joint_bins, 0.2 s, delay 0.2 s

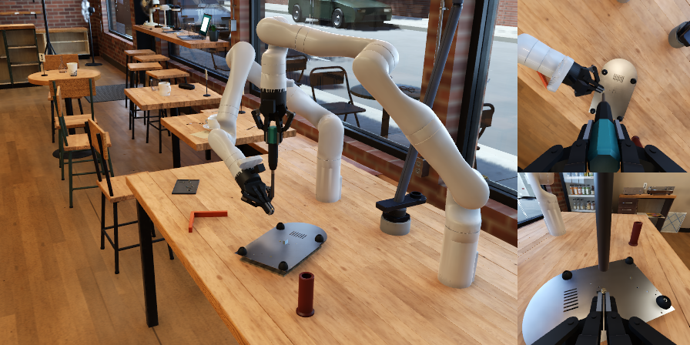R joints -28 53 -32 111 -45 48 142, 434 -113 883, -15 85 -51, 98 17 0, 1. L joints 36 40 -37 43 23 102 75, 430 -89 1127, 0 0 -100, -71 71 1, 27. Camera 1146 1254 1576, -42 -84 -35, -90 44 0

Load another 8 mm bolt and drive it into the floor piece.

128 128 128 128 128 128 128 0 125 128 128 139 127 118 126 52
